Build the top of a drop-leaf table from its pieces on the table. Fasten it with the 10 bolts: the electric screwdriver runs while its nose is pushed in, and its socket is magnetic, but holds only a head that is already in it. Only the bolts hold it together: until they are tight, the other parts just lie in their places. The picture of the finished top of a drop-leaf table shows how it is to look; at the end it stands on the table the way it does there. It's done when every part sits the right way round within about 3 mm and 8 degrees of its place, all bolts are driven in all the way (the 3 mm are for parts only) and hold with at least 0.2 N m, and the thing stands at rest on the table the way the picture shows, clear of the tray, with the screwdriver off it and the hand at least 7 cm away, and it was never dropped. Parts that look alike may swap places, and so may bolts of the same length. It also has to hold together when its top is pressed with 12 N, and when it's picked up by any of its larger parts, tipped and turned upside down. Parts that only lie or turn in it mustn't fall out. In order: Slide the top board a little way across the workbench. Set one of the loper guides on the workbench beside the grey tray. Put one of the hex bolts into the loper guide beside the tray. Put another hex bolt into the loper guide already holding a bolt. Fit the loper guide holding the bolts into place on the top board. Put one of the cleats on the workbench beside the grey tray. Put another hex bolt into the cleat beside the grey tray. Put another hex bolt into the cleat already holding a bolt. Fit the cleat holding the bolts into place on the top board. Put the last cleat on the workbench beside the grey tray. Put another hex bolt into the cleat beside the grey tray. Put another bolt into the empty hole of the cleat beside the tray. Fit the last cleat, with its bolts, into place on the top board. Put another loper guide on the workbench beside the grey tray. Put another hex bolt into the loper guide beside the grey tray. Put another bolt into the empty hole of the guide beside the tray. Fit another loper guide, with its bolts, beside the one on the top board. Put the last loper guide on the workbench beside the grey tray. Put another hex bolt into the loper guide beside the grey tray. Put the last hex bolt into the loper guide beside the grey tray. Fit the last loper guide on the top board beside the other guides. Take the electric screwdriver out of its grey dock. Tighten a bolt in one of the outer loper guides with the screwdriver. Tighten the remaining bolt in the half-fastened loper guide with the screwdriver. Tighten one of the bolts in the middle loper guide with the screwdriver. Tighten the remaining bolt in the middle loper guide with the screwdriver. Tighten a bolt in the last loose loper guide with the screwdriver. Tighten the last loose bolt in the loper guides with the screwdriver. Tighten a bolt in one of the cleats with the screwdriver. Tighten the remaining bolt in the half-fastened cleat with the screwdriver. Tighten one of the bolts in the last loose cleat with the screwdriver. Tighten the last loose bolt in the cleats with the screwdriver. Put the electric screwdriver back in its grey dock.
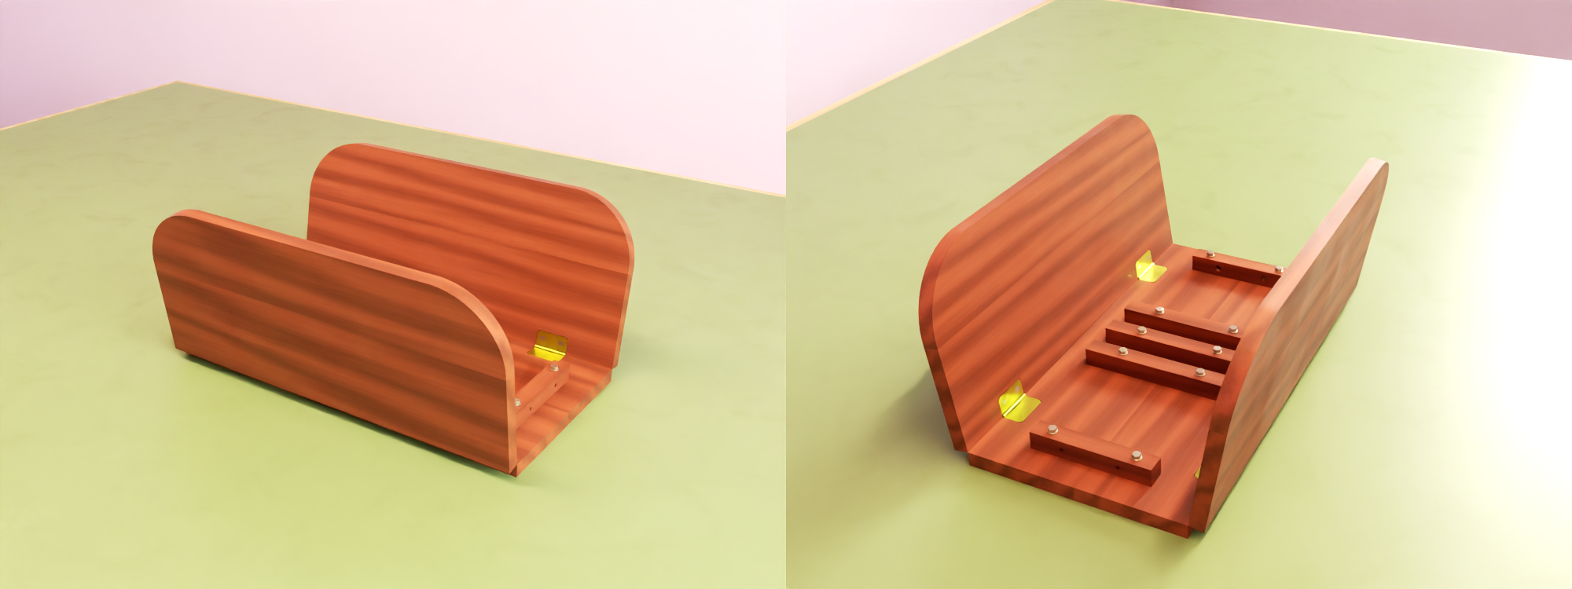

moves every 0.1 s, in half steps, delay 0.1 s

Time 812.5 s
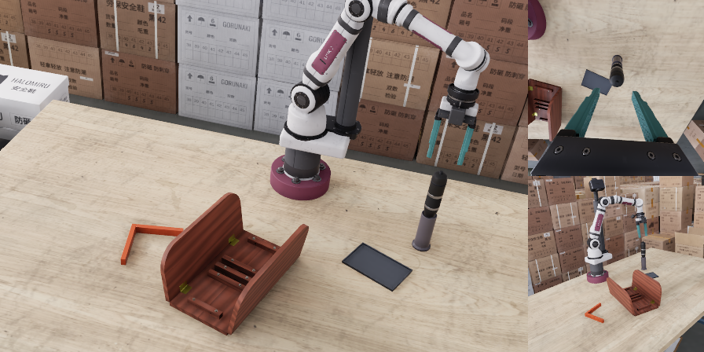C536 R622730588495599488595501468060

hold
hold
hold
hold
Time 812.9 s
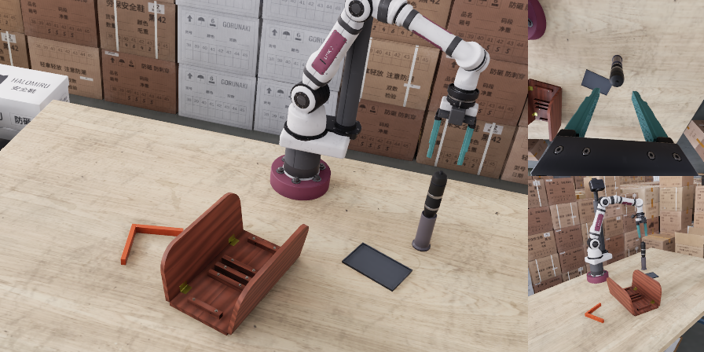C536 R622730588495599488595501468060

done
